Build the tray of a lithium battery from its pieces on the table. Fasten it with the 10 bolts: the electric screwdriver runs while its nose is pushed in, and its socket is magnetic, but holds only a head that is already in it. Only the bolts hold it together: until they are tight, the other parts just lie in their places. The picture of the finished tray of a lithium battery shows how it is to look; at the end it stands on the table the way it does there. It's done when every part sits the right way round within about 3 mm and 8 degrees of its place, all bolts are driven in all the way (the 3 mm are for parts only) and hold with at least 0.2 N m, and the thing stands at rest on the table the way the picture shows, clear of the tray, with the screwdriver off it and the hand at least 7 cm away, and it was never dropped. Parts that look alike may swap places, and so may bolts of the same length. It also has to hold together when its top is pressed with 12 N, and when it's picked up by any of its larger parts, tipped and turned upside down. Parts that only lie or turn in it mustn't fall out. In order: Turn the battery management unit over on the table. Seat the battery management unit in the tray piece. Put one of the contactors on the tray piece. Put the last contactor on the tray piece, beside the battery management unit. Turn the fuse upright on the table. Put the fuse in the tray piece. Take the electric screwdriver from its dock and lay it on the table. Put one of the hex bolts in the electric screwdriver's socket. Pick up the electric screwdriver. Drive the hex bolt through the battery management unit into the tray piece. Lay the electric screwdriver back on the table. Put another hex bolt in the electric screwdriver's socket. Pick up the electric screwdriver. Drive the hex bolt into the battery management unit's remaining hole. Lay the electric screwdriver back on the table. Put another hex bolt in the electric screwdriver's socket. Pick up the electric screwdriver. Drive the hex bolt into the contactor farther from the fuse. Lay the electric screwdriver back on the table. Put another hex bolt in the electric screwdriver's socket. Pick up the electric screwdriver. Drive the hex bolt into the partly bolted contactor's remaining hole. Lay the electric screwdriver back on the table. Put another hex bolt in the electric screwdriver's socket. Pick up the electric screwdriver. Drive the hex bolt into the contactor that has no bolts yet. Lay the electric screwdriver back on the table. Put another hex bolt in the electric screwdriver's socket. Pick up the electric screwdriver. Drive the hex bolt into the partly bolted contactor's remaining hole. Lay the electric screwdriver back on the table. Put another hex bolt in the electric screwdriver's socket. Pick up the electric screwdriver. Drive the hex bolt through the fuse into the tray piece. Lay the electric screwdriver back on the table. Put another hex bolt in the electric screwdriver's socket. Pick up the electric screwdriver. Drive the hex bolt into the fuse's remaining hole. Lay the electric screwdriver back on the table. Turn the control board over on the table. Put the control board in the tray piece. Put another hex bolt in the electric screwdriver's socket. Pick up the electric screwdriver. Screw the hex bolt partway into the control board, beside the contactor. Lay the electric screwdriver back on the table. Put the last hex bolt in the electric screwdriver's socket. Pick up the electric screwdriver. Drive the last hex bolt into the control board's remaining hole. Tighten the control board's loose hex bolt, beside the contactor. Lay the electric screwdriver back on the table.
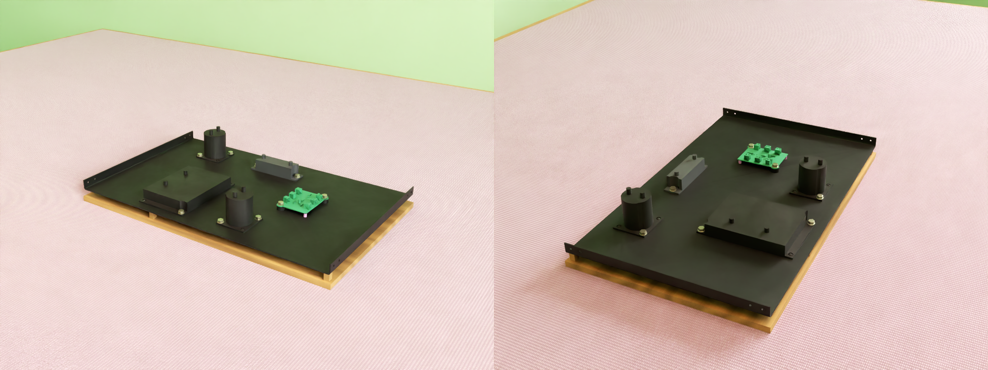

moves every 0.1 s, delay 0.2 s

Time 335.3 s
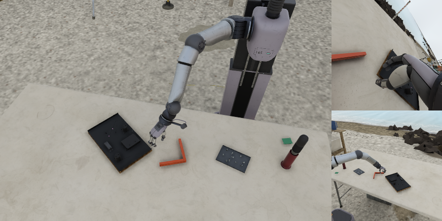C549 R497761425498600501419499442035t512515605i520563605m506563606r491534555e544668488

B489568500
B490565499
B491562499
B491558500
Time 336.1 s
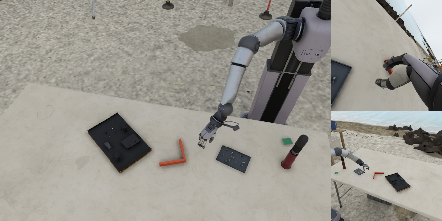C549 R553761421498600501419499442035t512515605i520563605m506563606r491534555e599668484

B495531500
B496524500
B497517500
B498509500
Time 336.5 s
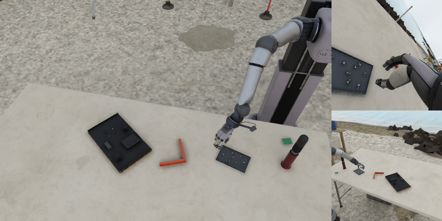C549 R568761420498600501418499442035t512515605i520563605m506563606r491534555e613668483

hold
hold
hold
hold
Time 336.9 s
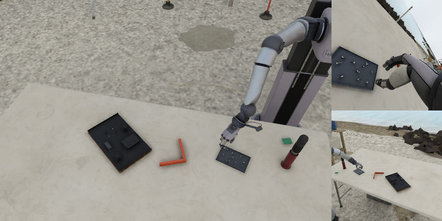C549 R572761420498600501419499442035t512515605i520563605m506563606r491534555e615668483

hold
hold
hold
hold
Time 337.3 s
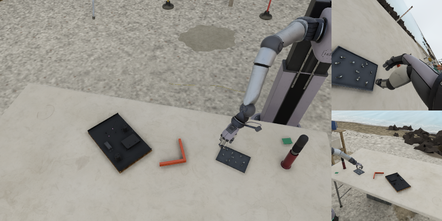C549 R572761420498600501418499442035t512515605i520563605m506563606r491534555e615668483

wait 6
Rt500499500i500502500
Rt500494501i500508501m499504500r500499504
Rt500485501i499517501m499513501r500500521
Rt500478499i498519500m498521500r498522542
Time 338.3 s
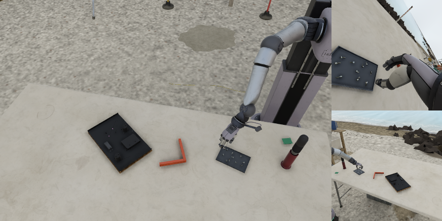C549 R571761420498600501419499442036t512515605i520564605m506564606r491534555e615668483

Rt500480498i498517498m498521499r498546543
Ri499510498m499514499r498555525
Rr500533507
Rr500516498
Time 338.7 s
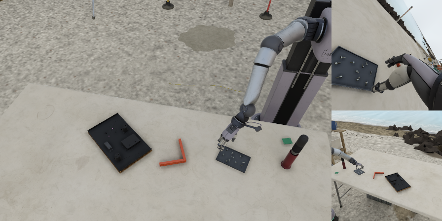C549 R571761420498600501419499442080t512493604i518586605m504585606r489562602e615668483

Rr500507498
hold
R501497501t500505501i500498501m500498500r500499500
R502482500t500507501i500495501m500496499r500495500
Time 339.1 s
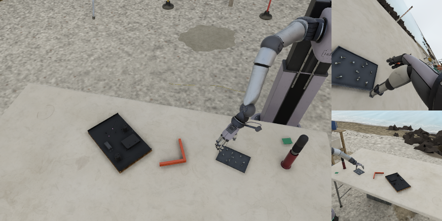C549 R571761420498600501419499442081t512490603i518589604m504589606r489588602e615668483

R502461499
R502446500i500495500m500496500r500496500
R502440502t500503500i500498500m500499500
R501439503t500510501i500495501m500497500r500498500
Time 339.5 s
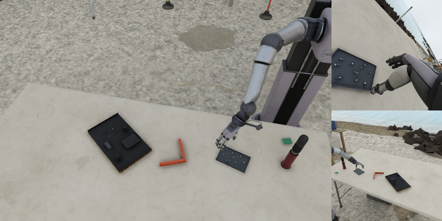C549 R572754419498600501418499442075t512497604i518584605m504585605r489584602e614661486

R502439501t500499500i499500500
R505440499501499500500t500497500
R509442497502497501500i500502499
R517450497505493504500
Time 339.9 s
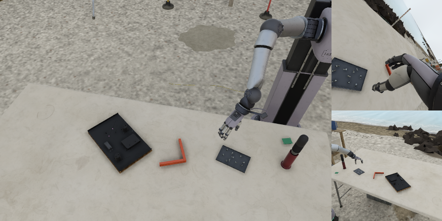C549 R572733420498600501419499442068t512501605i518580606m504582605r489582602e613650494

R526461497508488507500
R539475496512482511500
R550486494515478515500
R559494492516474518500
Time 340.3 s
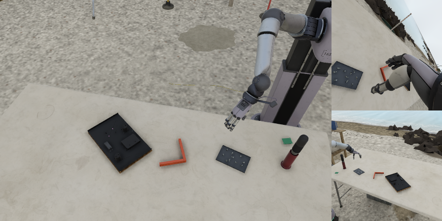C549 R578717419493600506425499434073t512497605i518582605m504582605r489582602e616641497

R563497493515472521500e535475480
R564500494513471522500
R563502496511471523500
R563504496509471524500
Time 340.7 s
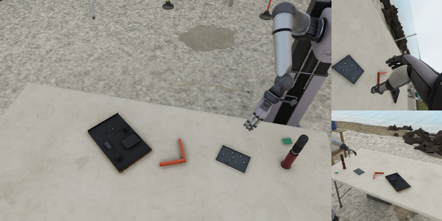C549 R596714416467593518449498414073t512497605i518582605m504582605r489582602e627633491

R564504496507471525500
R566504497505471526500
R568503498503471526500e541494480
R568502500500471526500
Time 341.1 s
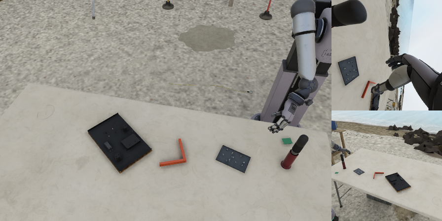C549 R617715414436576510482498402073t512497605i518582605m504582605r489582602e641628483

R565502500498471526500
R560505500496472524500
R555510499495474522500
R545519499494478518500e532523476
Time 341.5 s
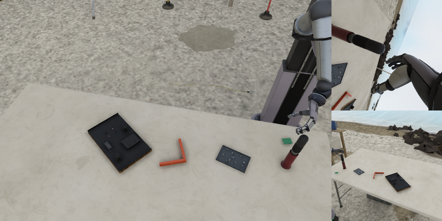C549 R639714412416552484518498402073t512497605i518582605m504582605r489582602e656628477

R534529499495483514500
R521540499496489509500
R510548499
R503554499
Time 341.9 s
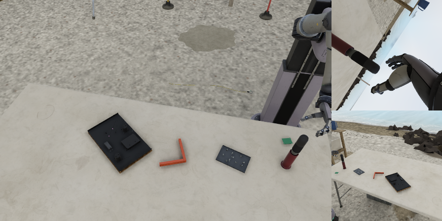C549 R653721411414532460542499409073t512497605i518582605m504582605r489582602e666637468

R500556499500499500500e502552478
R500542500
R500523501
hold
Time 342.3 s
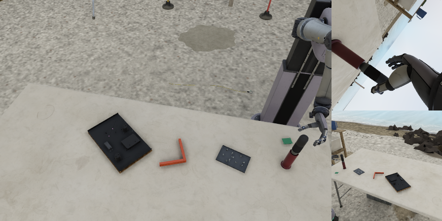C549 R654739410415530457545499411073t512497605i518582605m504582605r489582602e668654460

R501501501
hold
hold
hold
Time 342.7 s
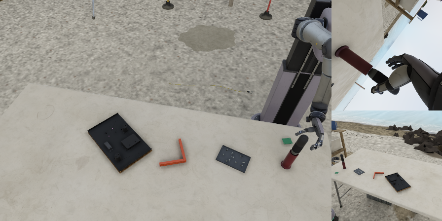C549 R654743410415530457545499411073t512497605i518582605m504582605r489582602e668656459

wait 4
R502501501e497502499
R506506503502498499500e489506499
R513512505504497498500e478512498
R519515506505495497500e465519499
R521514505504495497500e454526502
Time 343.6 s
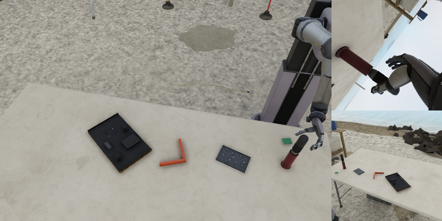C549 R656744411416531456546499411073t512497605i518582605m504582605r489582602e665658459

R518509503502496497500e446532506
R509501499500498498500e442535512
R497493496497501500500e443535517
R486488494496503502500e448533521
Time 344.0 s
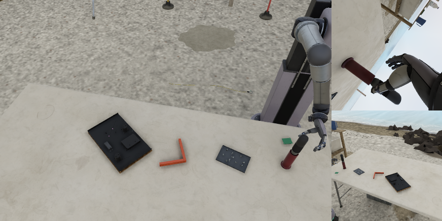C549 R662749412419536454550502414073t512497605i518582605m504582605r489582602e648667460

R479485494495505504500e457527522
R479487496496505504500e468521519
R485490498497503503500
R492494499
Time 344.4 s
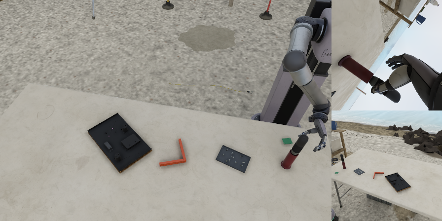C549 R658746410417533456547500412073t512497605i518582605m504582605r489582602e632678467

R498497500
hold
hold
hold
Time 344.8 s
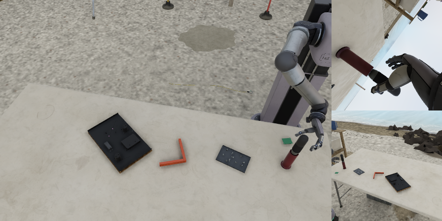C549 R654744410415531457545499411073t512497605i518582605m504582605r489582602e630678469

hold
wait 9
R494499496
R486500491
R479500487
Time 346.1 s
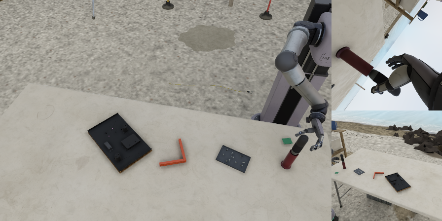C549 R654744410415531457545499411073t512497605i518582605m504582605r489582602e630678469

R476500485
R475499484
R475499483
R475499482
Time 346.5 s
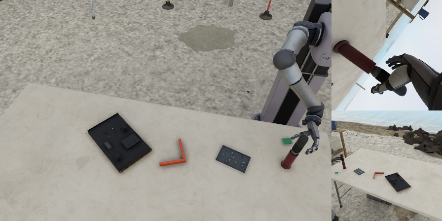C549 R646744405415530457545499411073t512497605i518582605m504582605r489582602e627677471

R476498482e493500506
R482498487
R490498493
hold
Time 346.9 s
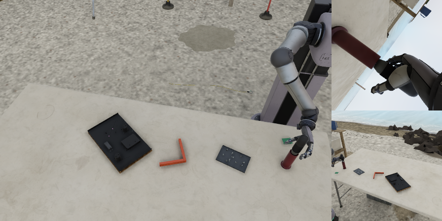C549 R638744398415531457545499411073t512497605i518582605m504582605r489582602e625676473

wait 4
R501499500
R500499499
R498499499
R497500499
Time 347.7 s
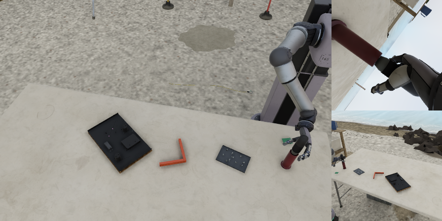C549 R637744398415531457545499411073t512497605i518582605m504582605r489582602e625676473

R496500499
R496500498
R497499498
R497499498
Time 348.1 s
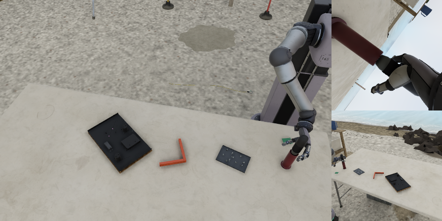C549 R635744397415531457545499411073t512497605i518582605m504582605r489582602e624676473

R497498498
hold
hold
R501499501
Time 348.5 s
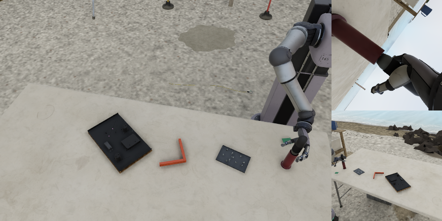C549 R634744396415531457545499411073t512497605i518582605m504582605r489582602e624676474

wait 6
Ri500498500m500499500r500499500
Rt500504500i500494500m500495500r500495500
Ri500494500
Rt500504500i500494500m500495500r500495500
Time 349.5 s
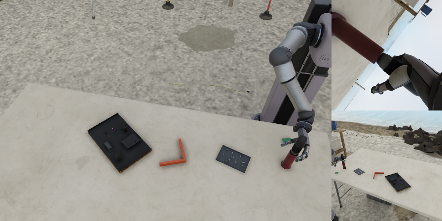C549 R634744396415531457545499411070t512497605i518580605m504581605r489581602e624676474

Rt500504499i500494500m500495500r500495500
Rt500504500i500494500m500495500r500495500
Rt500504500i500494500m500495500r500495500
Rt500505500i500494500m500495500r500495500
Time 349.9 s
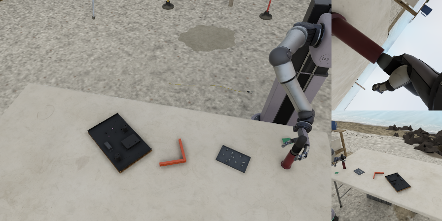C549 R634744396415531457545499411057t513503604i518572605m504574605r489574602e624676474

Rt500505500i500494500m500495500r500495500
Rt500505500i500495500m500495500r500495500
Rt500505500i500495500m500495500r500495500
Rt500505500i500496500m500495500r500495500
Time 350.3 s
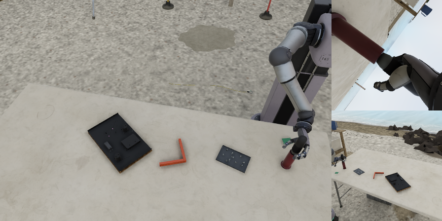C549 R634744396415531457545499411046t512508604i518565605m504568605r489568602e624676474

Rt500504500i500496500m500495500r500495500
Rt500504500i500496500m500495500r500495500
Rt500504500i500496500m500495500r500495500
Rt500505500i500496500m500495500r500495500
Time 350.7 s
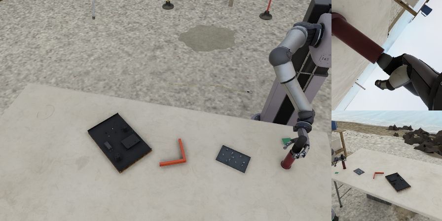C549 R634744396415531457545499411035t512513604i518560605m504562605r489562602e624676474

Rt500505500i500496500m500495500r500495500
Rt500505500i500496500m500495500r500495500
Rt500505500i500496500m500495500r500495500
Rt500505500i500496500m500495500r500495500
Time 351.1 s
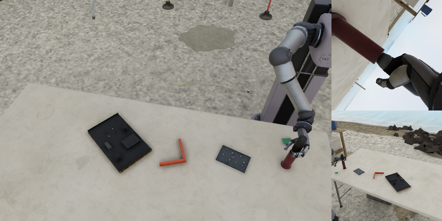C549 R634744396415531457545499411024t513519605i518555605m504556605r489556602e624676474

Rt500505500i500496500m500495500r500495500
Rt500505500i500496500m500495500r500495500
Rt500505500i500496500m500495500r500495500
Rt500505500i500496500m500495500r500495500
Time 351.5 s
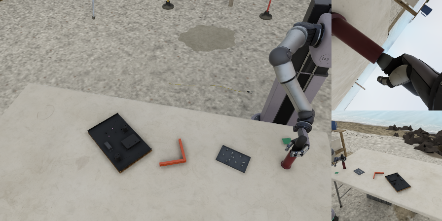C549 R634744396415531457545499411013t513524605i518550605m504550605r489550602e624676474

Rt500505500i500499500m500495500r500495500
Rt500501500i500501500m500495500r500495500
Rt501508497i500495498m500499499
Rt502522491i499486495m500496497
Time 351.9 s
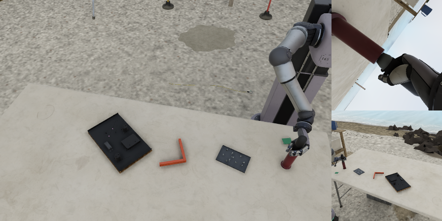C549 R634744396415531457545499411006t513528605i518549605m504544605r489544602e624676474

Rt504532482i499479490m500493495
Rt504528483i499482490m500493495r501493496
Rt504524486i499482490r502492496
Rt504522488
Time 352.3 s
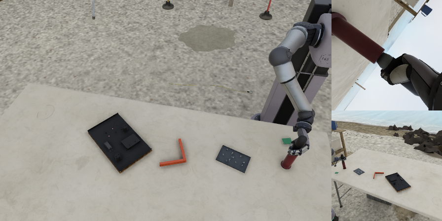C549 R634744396415530457545499411000t513539600i517544604m503540602r489541602e624676474

Ri499482490m501496498r500498499
Rr499501500
hold
hold
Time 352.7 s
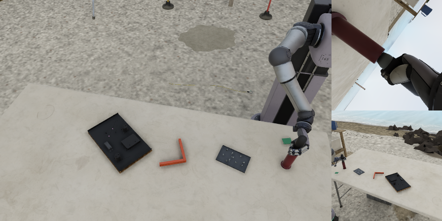C549 R634744396415530457545499411000t513538601i518543603m504540602r490537599e624676474

R502497500r501499500
R502493500
R503488499
R503483500
R503480501t504523487
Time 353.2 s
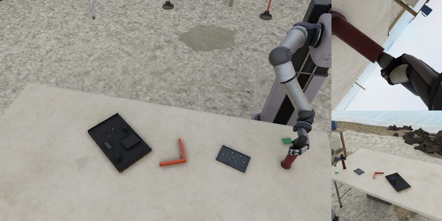C549 R634743396415530457545499411000t513538601i518543603m504540602r491538600e624675474

R502477502
R501473502
R502469501i499482490
R502465501e494482510
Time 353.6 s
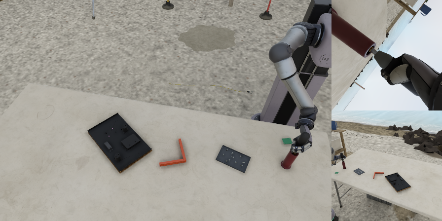C549 R634737396415530456545499411000t513538601i518543603m504540602r491538600e624672475

R503463501t504522488
R502461501i499481490
R501461501m500496498
R501460501e496481514
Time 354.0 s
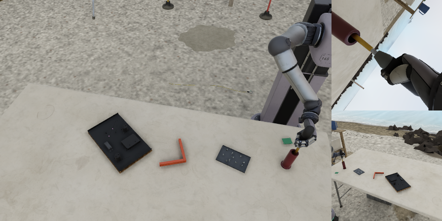C549 R634724396415530456545499411000t513538601i517543603m504540602r491537600e621664479

R501460501
R502466502
R502478501m500496498
hold
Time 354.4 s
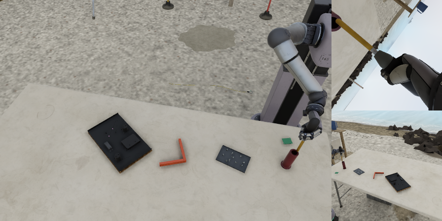C549 R634711396415530456546499411000t513538601i518543603m504539602r491537600e620657484

hold
hold
hold
Ri498480489
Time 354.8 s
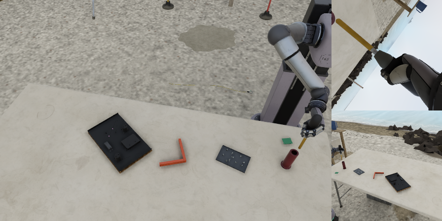C549 R634709396415531456545499411000t513538601i518543603m505539602r491537600e620656484

hold
hold
Ri498481489
hold
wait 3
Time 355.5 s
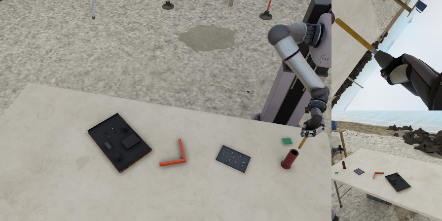C549 R634709396415530457545499411000t513538601i518543603m505539602r491537600e620656484

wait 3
R501489501t504522489
R501475500i498480489
R501470500
R502478501t504523488
Rm500496497
hold
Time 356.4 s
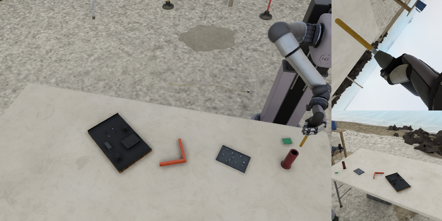C549 R634702396415531456545499411000t513537601i518543603m504539602r491537600e620652487

hold
Rm499496498
hold
B500499500
